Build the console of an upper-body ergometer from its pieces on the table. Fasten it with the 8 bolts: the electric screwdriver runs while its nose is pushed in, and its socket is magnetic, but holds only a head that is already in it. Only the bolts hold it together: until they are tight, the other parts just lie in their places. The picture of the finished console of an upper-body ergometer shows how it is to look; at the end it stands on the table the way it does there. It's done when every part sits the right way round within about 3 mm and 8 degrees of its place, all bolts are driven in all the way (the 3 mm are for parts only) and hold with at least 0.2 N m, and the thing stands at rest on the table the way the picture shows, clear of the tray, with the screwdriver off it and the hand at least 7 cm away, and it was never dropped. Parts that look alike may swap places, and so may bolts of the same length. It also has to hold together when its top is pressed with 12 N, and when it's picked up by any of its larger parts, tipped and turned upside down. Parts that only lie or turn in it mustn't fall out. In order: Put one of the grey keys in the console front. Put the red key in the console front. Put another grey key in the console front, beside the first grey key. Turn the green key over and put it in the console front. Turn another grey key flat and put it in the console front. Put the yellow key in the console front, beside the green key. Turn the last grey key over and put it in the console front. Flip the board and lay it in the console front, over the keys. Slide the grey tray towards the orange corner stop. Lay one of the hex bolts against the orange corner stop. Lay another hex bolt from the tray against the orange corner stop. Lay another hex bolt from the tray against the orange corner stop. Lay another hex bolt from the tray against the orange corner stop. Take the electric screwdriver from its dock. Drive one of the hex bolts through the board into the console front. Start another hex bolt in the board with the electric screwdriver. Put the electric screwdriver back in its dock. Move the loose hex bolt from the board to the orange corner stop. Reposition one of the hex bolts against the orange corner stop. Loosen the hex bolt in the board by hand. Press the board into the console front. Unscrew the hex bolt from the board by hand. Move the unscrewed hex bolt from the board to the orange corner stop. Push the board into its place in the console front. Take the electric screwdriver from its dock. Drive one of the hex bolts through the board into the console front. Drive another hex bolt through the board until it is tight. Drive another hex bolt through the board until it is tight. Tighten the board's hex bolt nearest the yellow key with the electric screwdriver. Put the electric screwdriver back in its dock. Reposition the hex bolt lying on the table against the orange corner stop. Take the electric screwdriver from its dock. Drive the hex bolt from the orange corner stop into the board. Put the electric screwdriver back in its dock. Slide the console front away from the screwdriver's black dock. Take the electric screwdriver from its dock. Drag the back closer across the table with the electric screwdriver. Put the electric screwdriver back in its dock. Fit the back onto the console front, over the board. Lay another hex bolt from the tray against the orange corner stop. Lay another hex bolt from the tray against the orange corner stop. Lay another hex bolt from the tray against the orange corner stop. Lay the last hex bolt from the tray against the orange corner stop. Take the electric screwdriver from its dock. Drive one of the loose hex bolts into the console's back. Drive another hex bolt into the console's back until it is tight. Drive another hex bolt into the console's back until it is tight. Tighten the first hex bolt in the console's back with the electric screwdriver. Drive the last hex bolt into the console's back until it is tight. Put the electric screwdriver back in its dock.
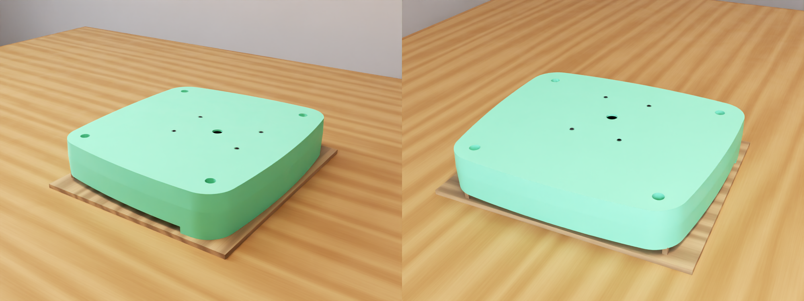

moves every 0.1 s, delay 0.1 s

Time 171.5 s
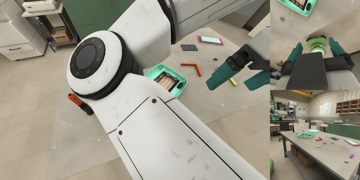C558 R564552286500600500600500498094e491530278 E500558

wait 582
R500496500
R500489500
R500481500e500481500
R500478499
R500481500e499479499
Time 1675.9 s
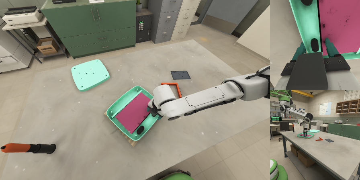C556 R528644302499600501425499566069e608554295 E480556

hold
hold
hold
hold
hold
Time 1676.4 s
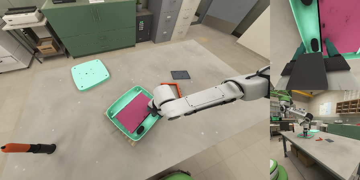C556 R528644302499600501425499566069e608554295 E480556

hold
hold
hold
hold
hold
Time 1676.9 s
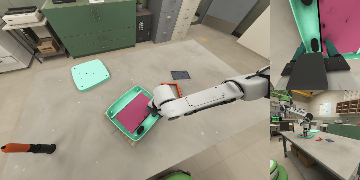C556 R528644302499600501425499566069e608554295 E480556

hold
hold
hold
hold
hold
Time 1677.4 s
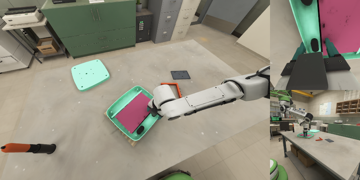C556 R528644302499600501425499566069e608554295 E480556

hold
hold
hold
hold
hold
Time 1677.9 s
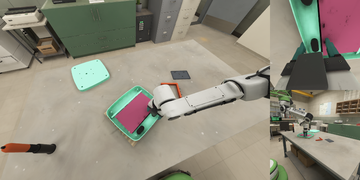C556 R528644302499600501425499566069e608554295 E480556

hold
hold
hold
hold
hold
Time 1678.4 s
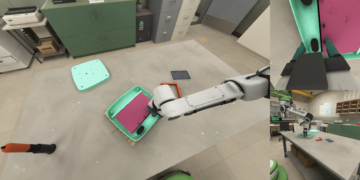C556 R528644302499600501425499566069e608554295 E480556

hold
hold
hold
hold
hold
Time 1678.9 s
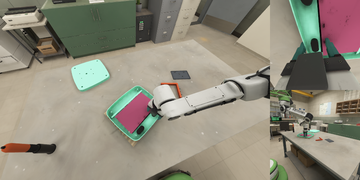C556 R528644302499600501425499566069e608554295 E480556

hold
hold
hold
hold
hold
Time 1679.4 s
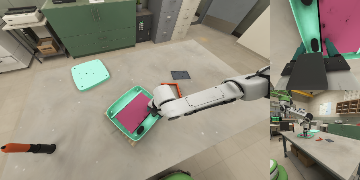C556 R528644302499600501425499566069e608554295 E480556

hold
hold
hold
hold
hold
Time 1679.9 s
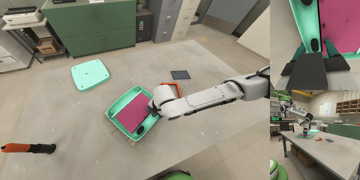C556 R528644302499600501425499566069e608554295 E480556

hold
hold
hold
hold
hold
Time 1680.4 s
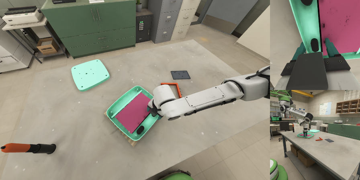C556 R528644302499600501425499566069e608554295 E480556

hold
hold
hold
hold
hold
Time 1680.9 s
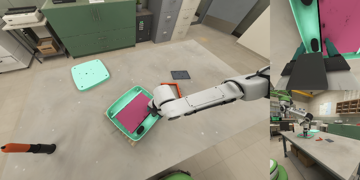C556 R528644302499600501425499566069e608554295 E480556

hold
hold
hold
hold
hold
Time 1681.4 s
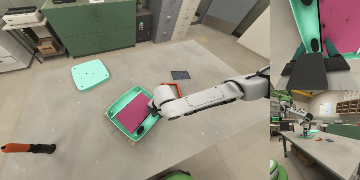C556 R528644302499600501425499566069e608554295 E480556

hold
hold
hold
hold
hold
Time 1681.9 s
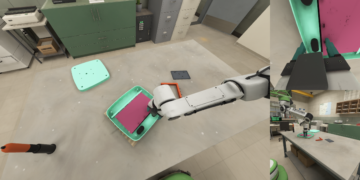C556 R528644302499600501425499566069e608554295 E480556

hold
hold
hold
hold
hold
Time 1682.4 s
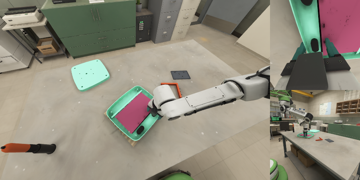C556 R528644302499600501425499566069e608554295 E480556

hold
hold
hold
hold
hold
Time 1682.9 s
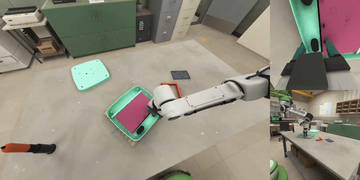C556 R528644302499600501425499566069e608554295 E480556

hold
hold
hold
hold
hold
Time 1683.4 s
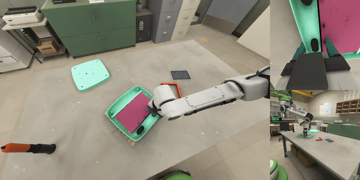C556 R528644302499600501425499566069e608554295 E480556

hold
hold
hold
hold
hold
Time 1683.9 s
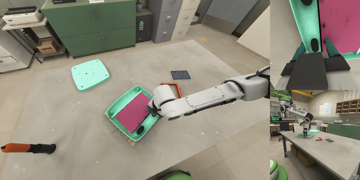C556 R528644302499600501425499566069e608554295 E480556

hold
hold
hold
hold
hold
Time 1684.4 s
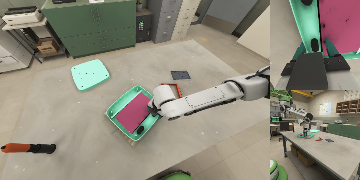C556 R528644302499600501425499566069e608554295 E480556

hold
hold
hold
hold
hold
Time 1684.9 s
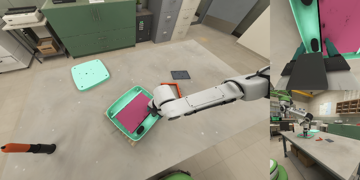C556 R528644302499600501425499566069e608554295 E480556

hold
hold
hold
hold
hold
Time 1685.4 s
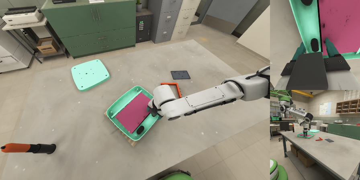C556 R528644302499600501425499566069e608554295 E480556

R500500500499501499514
R500500500499501499511
hold
hold
hold
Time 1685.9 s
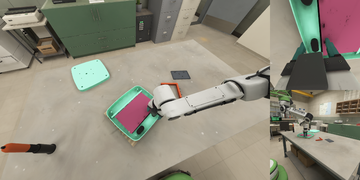C556 R528644302499600501425499566071e608554295 E480556

hold
hold
hold
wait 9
R500499499
R500490499
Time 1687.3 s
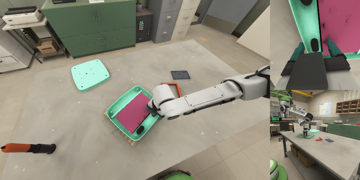C556 R528644302500600500425500567080e608554296 E480556

R500479499500501500460
R493479499500511500460
R485487499500524500460
R479495498499532501500
R478498497499534501460
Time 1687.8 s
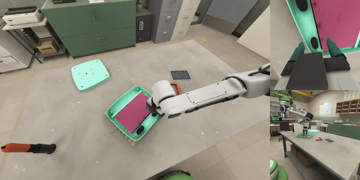C556 R524636301500600500442500582074e606556296 E480556

R477500497500534500460
R477500497500534500463
R478500497500535500500
R478500496500535500500
R478500497500535500500e480524498
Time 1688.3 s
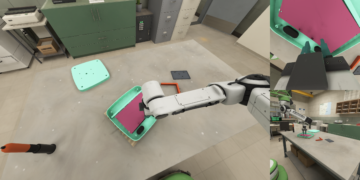C556 R512636300499600500501500600029e597571295 E480556

R477500498500534500500
R477500498500534500500
R477501497500535500500
R477501497500535501500
R477501497500535501500
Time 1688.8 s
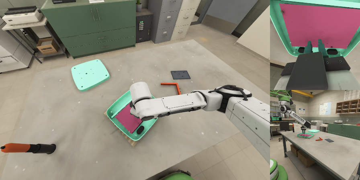C556 R502636299499600500554501584024e588581293 E480556

R478500497500534500500e477510501
R478500497500534500500e478503505
R478500498500535500500e479499508
R478501498500535500500e478503504
R478500498500535500500e479499507
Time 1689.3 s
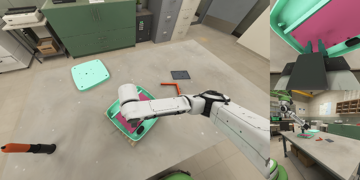C556 R489637298499600500595501530024e573588293 E480556

R478500498500535501500e479502504
R478500498500534501500e479499506
R478500497500534500500e478502502
R478499497500534500500e477502501
R479500497500533500500e479500502
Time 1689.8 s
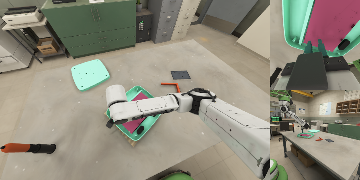C556 R477637296499600500595501469024e562588295 E480556

R483501498500527500500
R487500498500519501500
R493500498500510501500
hold
hold
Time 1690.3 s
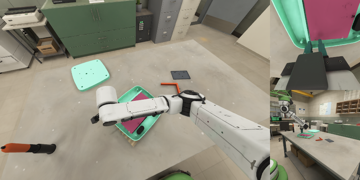C556 R470637296499600500578501438024e556590294 E480556

hold
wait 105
R500500500500500500489
R500504500500499499500e499497502
R499510499500497499500
R499512499
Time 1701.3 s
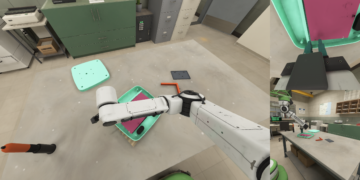C556 R471638296499600501578501438024e556590294 E480556

R500511499499498500500
R500507499
R500504499500500500500
hold
hold
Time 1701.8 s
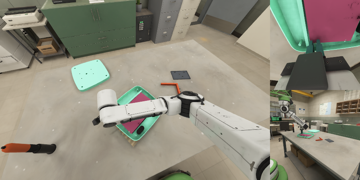C556 R470643295500600500580500440013e556591294 E480556

R500499500
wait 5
R500500500
R501502500
R501503501
R501503501
R500503500
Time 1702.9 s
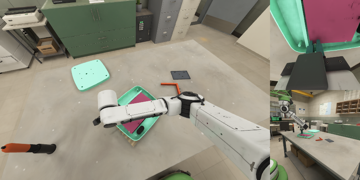C556 R471644296500600500580500440013e556591293 E480556

R500503500
R500500500
hold
hold
hold
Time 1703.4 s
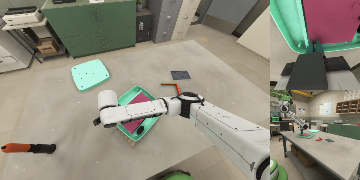C556 R471644295500600500580500440013e556591293 E480556

hold
hold
hold
hold
R500499500
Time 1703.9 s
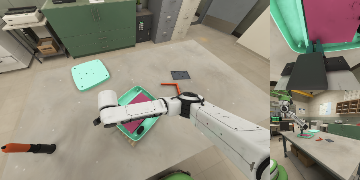C556 R471644295500600500580500440013e556591293 E480556

R500498500
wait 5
R500499500500500500487
hold
hold
hold
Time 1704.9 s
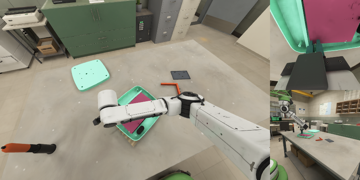C556 R470644296500600500580500440012e556591293 E480556

hold
R500500500
hold
hold
R500500500500495500500
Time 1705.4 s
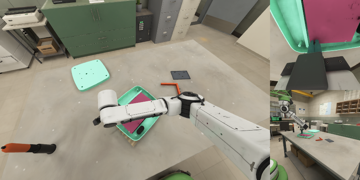C556 R471644296500600500580500440005e556591293 E480556

R500500500500475500500
R500500500500456500500e501478519
R500500500500446500500
R500500500500444500500e499471521
R500500499500444500500
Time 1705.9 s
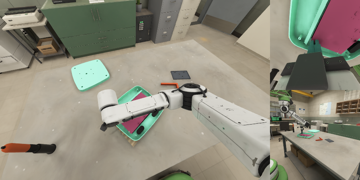C556 R470643296500600500600500499005e556584299 E480556

R500500499500445500500e496471518
R500500499500445499500
R501500500500444499500
R501500500500444499500e492472513
R501500500499444499500
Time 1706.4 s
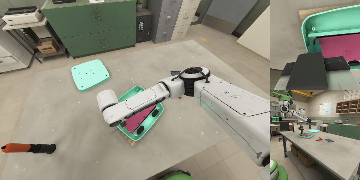C556 R470643295499600501555500584005e554570308 E480556

R501500500500444499500e490472511
R501500500500444499500
R501500500500444499500
R501500501500444499500e489475507
R501500501501444500500
